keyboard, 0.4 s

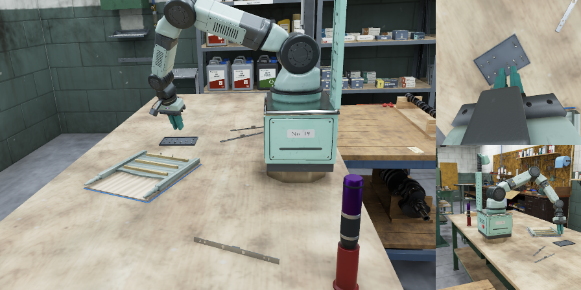R -180 443 1514, 18 92 35, 89 0 -45, 12. Camera 1284, -2 33 94, 100 5 0

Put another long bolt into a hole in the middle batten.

> d1 f13 w13 i2 q10 l1
